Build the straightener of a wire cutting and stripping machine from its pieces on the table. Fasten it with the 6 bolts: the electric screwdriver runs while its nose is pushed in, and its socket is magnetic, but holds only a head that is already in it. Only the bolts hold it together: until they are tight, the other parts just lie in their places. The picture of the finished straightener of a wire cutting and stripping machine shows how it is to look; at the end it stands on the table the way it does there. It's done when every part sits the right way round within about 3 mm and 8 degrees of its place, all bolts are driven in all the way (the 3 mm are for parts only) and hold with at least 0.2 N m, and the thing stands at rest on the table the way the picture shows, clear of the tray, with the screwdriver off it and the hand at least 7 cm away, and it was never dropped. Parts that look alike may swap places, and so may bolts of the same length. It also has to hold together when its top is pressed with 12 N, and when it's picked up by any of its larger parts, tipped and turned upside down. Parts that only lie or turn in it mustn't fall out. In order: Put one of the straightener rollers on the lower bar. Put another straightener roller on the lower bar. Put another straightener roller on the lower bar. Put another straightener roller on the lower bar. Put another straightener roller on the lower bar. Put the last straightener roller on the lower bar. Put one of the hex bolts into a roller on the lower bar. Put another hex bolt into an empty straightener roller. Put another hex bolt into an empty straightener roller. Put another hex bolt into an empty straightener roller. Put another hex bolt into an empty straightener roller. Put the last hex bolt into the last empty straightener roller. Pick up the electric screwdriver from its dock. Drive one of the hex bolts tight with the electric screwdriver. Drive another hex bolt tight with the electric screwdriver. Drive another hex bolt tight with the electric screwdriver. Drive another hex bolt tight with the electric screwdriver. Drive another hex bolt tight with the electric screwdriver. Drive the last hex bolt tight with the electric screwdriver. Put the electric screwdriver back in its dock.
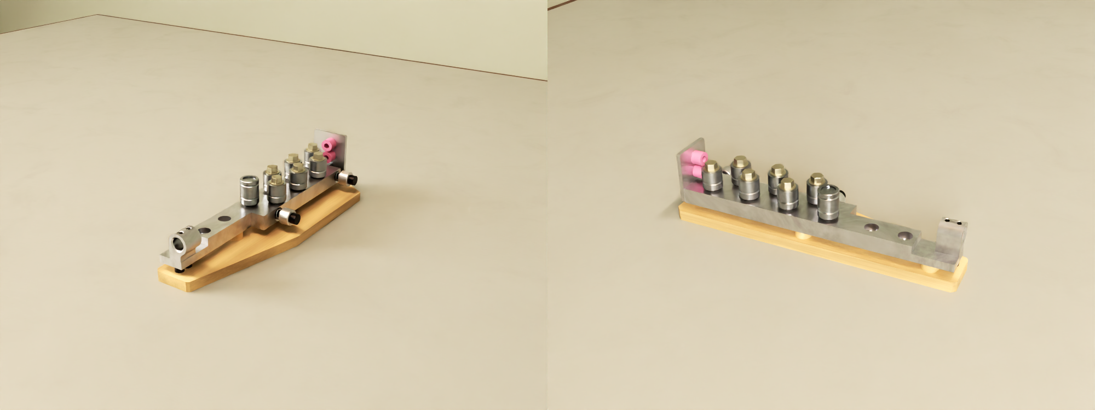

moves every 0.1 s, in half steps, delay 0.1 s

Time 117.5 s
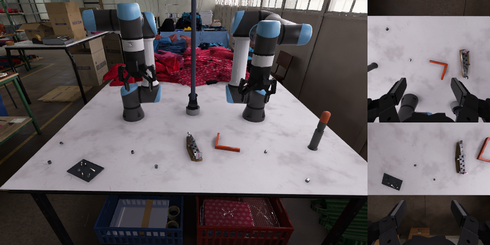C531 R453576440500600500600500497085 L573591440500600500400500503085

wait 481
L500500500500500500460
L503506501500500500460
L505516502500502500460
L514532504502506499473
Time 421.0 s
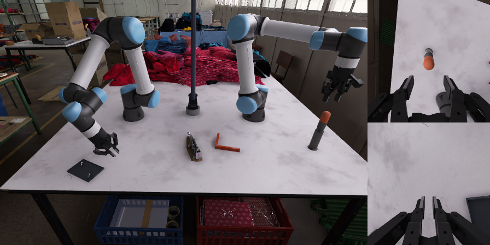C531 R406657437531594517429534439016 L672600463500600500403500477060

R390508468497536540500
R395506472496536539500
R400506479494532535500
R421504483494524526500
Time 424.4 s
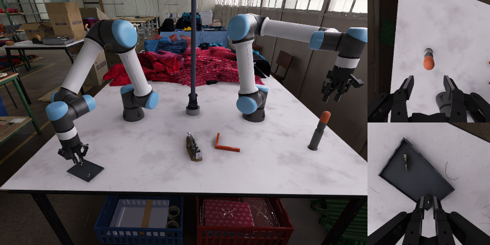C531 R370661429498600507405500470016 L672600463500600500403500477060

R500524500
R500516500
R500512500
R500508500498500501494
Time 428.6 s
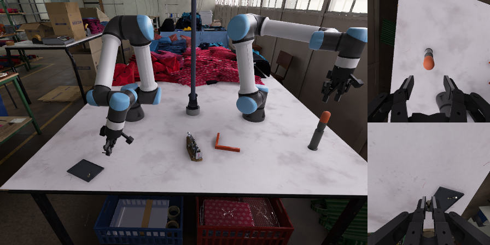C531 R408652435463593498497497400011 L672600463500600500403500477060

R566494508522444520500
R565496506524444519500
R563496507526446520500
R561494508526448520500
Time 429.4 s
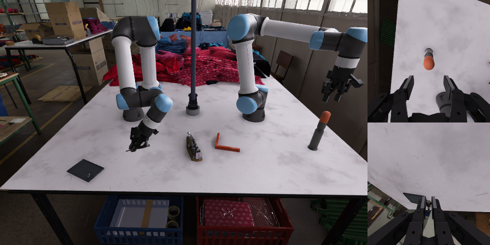C531 R438649440439579491567545441011 L672600463500600500403500477060

R566500510536452524500
R564500509536454524500
R565500511538456525500
R567498512541458526500
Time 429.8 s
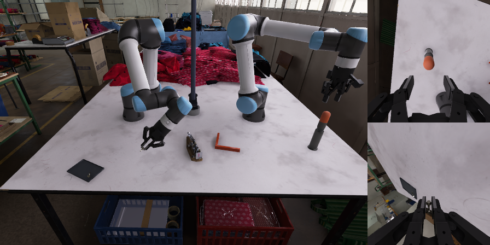C531 R451649442430571488571566476011 L672600463500600500403500477060

R567496512541460526500
R566496513543460525500
R565498511544462527500
R566500508545464528500
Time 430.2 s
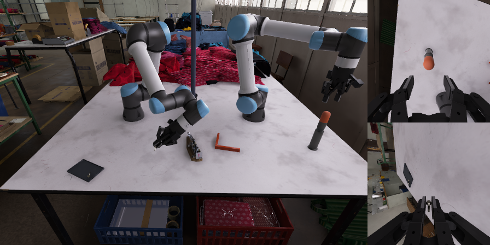C531 R465648444422561485558579520011 L672600463500600500403500477060

R562498505546466527500
R563496507548466526500
R562496510547470529500
R563498512547472529500
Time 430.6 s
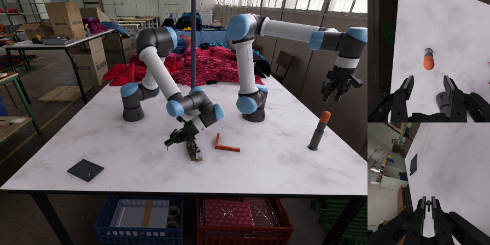C531 R479648446415550482531574560011 L672600463500600500403500477060

R564502513550472530500
R564502513550474530500
R564502509550478530500
R566502505551480532500
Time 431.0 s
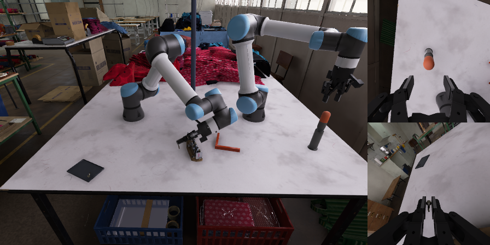C531 R495648449409536479498545589011 L672600463500600500403500477060

R566504508550482530500
R558506512545484528500
R555508514535488522500
R550512512522494516500
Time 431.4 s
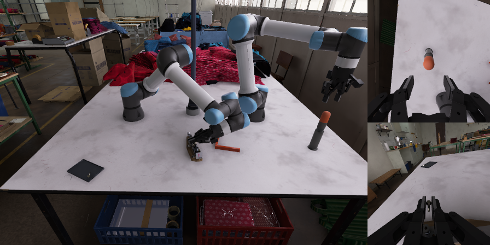C531 R509648451406524477479509597011 L672600463500600500403500477060

R538506507512498510500
R524502503
R512500501
R503502501
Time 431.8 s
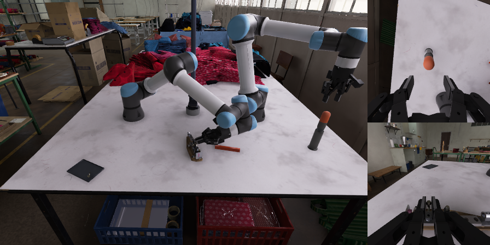C531 R516649452405521477476500597011 L672600463500600500403500477060

hold
hold
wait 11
R500502500
R499506498
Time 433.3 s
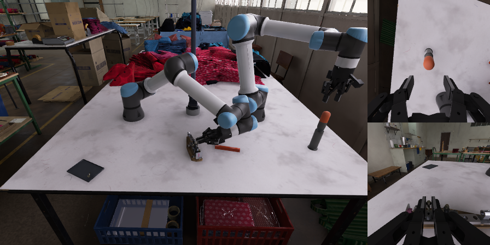C531 R516650453405521477477500597011 L672600463500600500403500477060

R499510498
R500508500
hold
R502502499
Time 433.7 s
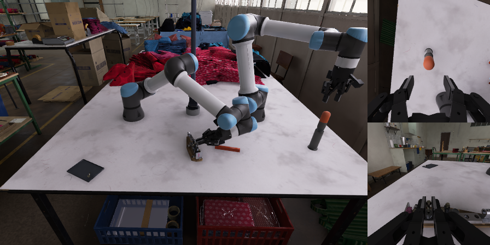C531 R516651452405521477477500597011 L672600463500600500403500477060

R500504500
R500504500
R500504500
hold
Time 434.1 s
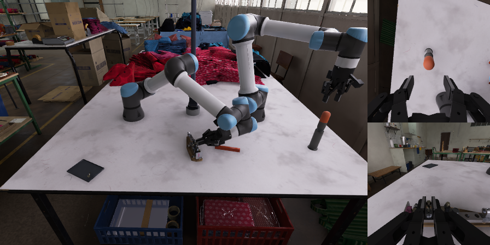C531 R516652452405521477477500597011 L672600463500600500403500477060

R500502500
R500504500
R500506500
R500508500
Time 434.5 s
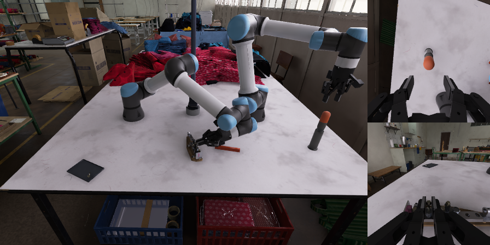C531 R516652452405521477477500597011 L672600463500600500403500477060

R500510500
R500512500
R500510500
R500510500
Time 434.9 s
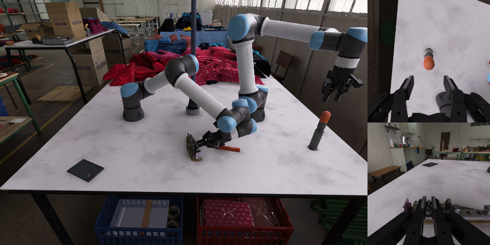C531 R516655452405521477477500597011 L672600463500600500403500477060

R500508500
R500506500
hold
R500502500
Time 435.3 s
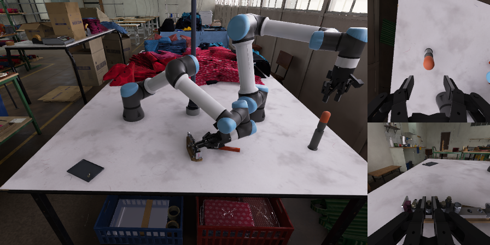C531 R516656452405521477477500597011 L672600463500600500403500477060

hold
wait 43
R500500500500500500504
hold
hold
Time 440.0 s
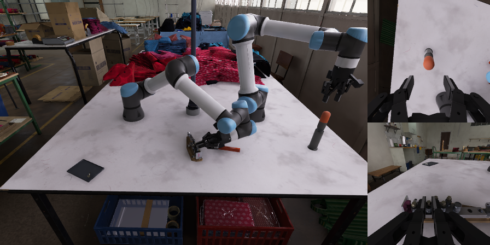C531 R516656452405521477477500597016 L672600463500600500403500477060

hold
hold
R503498501
R504496500
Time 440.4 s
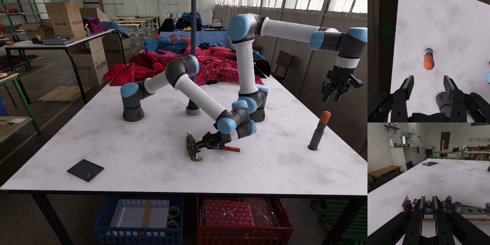C531 R517656452405521477477500597015 L672600463500600500403500477060

R507492501
R507488501
R511482503
R512476505
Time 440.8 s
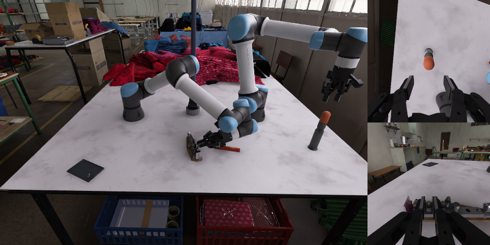C531 R518654453405521477477500597015 L672600463500600500403500477060

R503470501496500497500
R488470495490502494500
R469474489476508485500
R453480484463514477500
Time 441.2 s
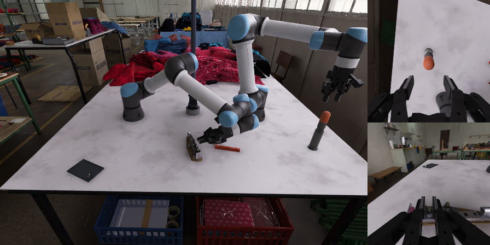C531 R516648452406524477479510597015 L672600463500600500403500477060

R446484479453518471500
R445492482449520468500
R440494482446522467500
R439494483446524467500
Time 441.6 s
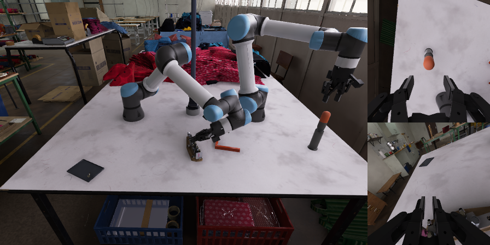C531 R504645448409536480500548588015 L672600463500600500403500477060

R440494482448526467500
R441494484450528466500
R443498483451530467500
R440500480452534469500
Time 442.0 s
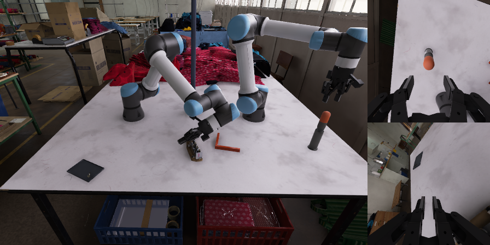C531 R492645445414548482527572564015 L672600463500600500403500477060

R439502478454536470500
R440500480454536470500
R436502482454538470500
R436502482456540469500
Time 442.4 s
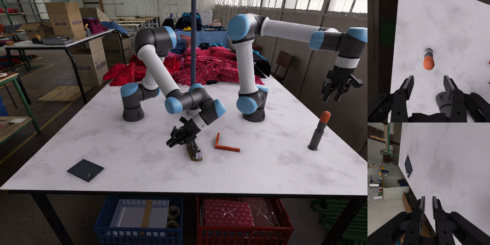C531 R477645439423562485560578519015 L672600463500600500403500477060

R439502483460542472500
R440502480460544472500
R441502479461546473500
R440502480462548475500
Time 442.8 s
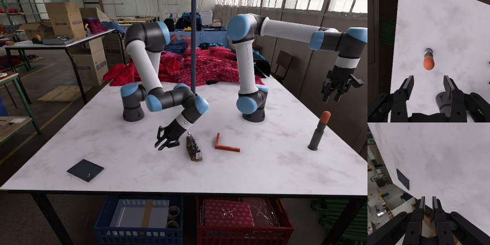C531 R465646436432572488573565480015 L672600463500600500403500477060

R438504481464550476500
R436506482466550475500
R439506483468552474500
R440504482469554476500
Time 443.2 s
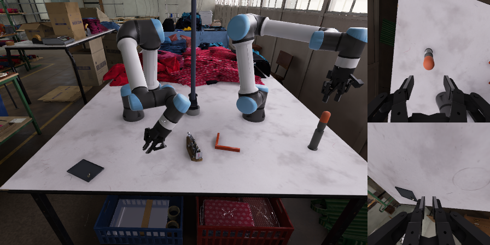C531 R452647432443581492567541438015 L672600463500600500403500477060

R440504482472554477500
R439504483474556477500
R441506484476558476500
R442508481477558478500
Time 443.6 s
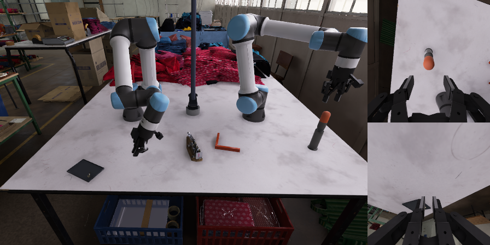C531 R437648428457590496534513407015 L672600463500600500403500477060

R441508479480560479500
R440510482482560480500
R440508482485560481500
R442508481485562481500
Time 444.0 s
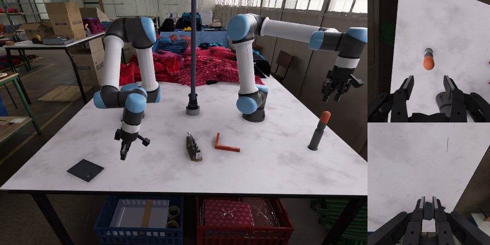C531 R425650424470595500490497401015 L672600463500600500403500477060

R441506479488562482500
R444506480491562482500
R442508481493562483500
R440510480496562484500
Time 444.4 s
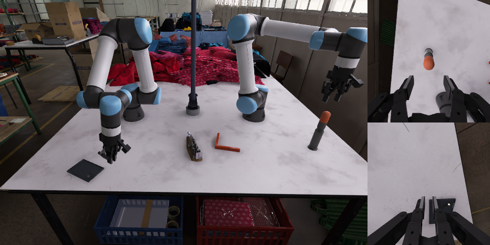C531 R414651420483598503450494414015 L672600463500600500403500477060

R438512481498564483500
R440512480499564485500
R440514482501562486500
R445514482504556486500
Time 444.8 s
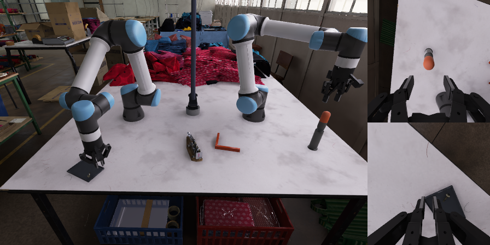C531 R400654416497600507415501447015 L672600463500600500403500477060

R446518484504548491500
R450520483503534494500
R462516489503518496500
R476512493501508497500
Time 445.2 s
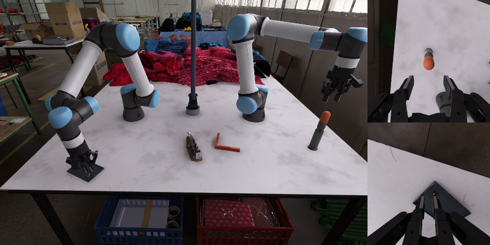C531 R389658412506599509403509477015 L672600463500600500403500477060

hold
R497502499
hold
hold
hold
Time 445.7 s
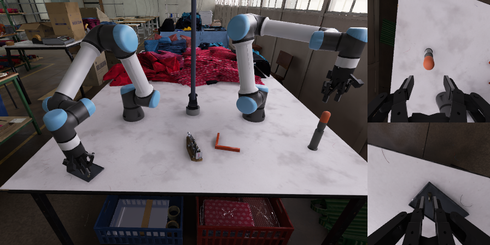C531 R387659412507599509403509478015 L672600463500600500403500477060

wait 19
R501504502
R501510502
R501518502499500503500
R501524502
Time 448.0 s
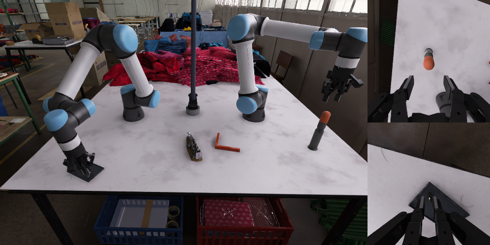C531 R387660412507599509403509478015 L672600463500600500403500477060

R501524502
R500518500
R500512500
R500510500500500500495
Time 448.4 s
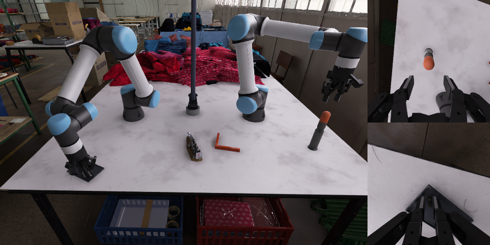C531 R387665412506599509403508478015 L672600463500600500403500477060

hold
R500502500
R500500500500500500497
hold
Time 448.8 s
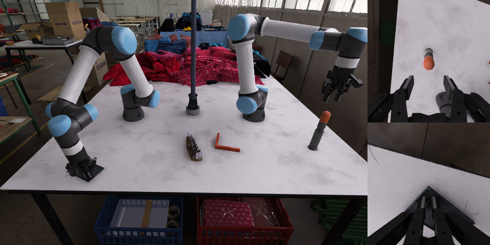C531 R387666412506599509403508478011 L672600463500600500403500477060

hold
hold
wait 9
R500498500
R499494498
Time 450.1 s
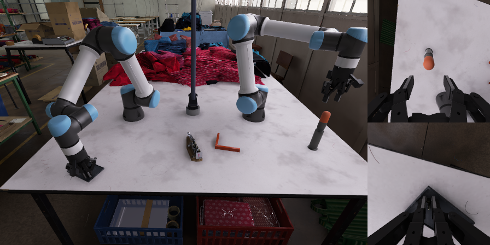C531 R387666412506599509403508478010 L672600463500600500403500477060

R499486498
R503480501
R519472506502494495500
R538468511503486489500
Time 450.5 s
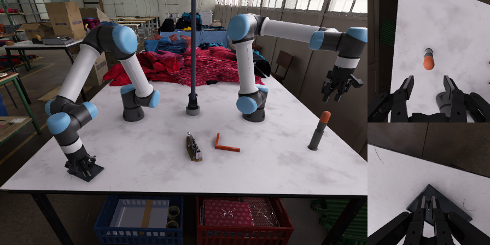C531 R388662412507599509403508478010 L672600463500600500403500477060

R561466517505474479500
R582468526506462469500
R595474529504458466500
R603480527503458462500
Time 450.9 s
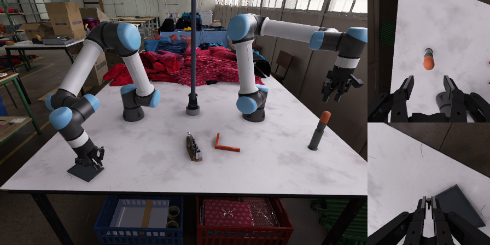C531 R402655416520597515413525458010 L672600463500600500403500477060

R605486528501458459500
R602492529499460460500
R598492531496462459500
R602490534494462455500
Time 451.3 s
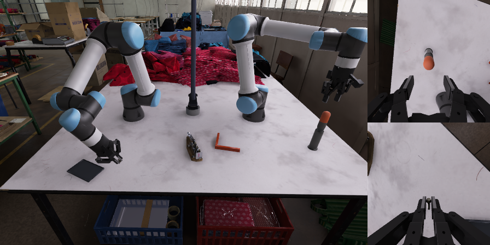C531 R425652423540588524440545434010 L672600463500600500403500477060

R601490532492464455500
R602492529490464456500
R604494526487466455500
R606498525486468453500
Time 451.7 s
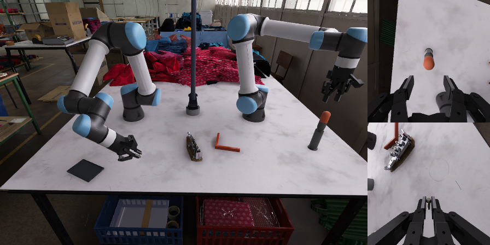C531 R450650430560573533481553417010 L672600463500600500403500477060

R603500527483472452500
R601500528483474450500
R602496529481476451500
R600496530479478452500
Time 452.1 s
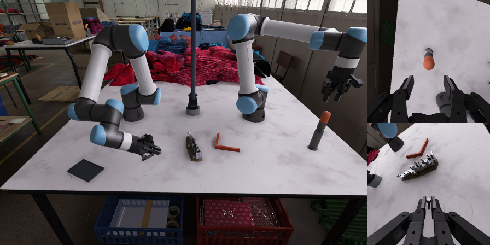C531 R472650436575554538516542411010 L672600463500600500403500477060

R603498531478480450500
R604504528477484449500
R602506529476486451500
R592504528476490456500
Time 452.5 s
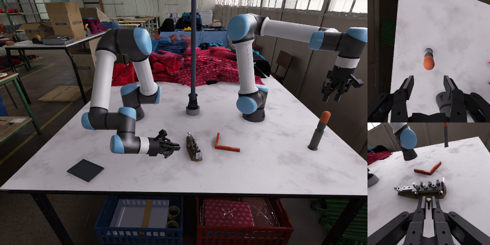C531 R494650442585533542539516409010 L672600463500600500403500477060

R576502523482494466500
R559504516490498478500
R541502510495498487500
R525502505
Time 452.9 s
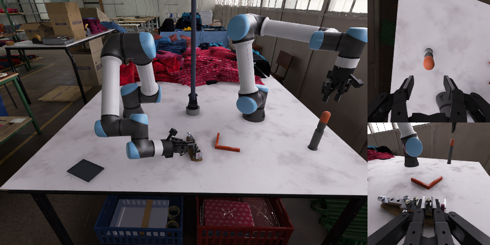C531 R507650446588521542543500410010 L672600463500600500403500477060

R512502501499500498500
hold
R500500500
hold
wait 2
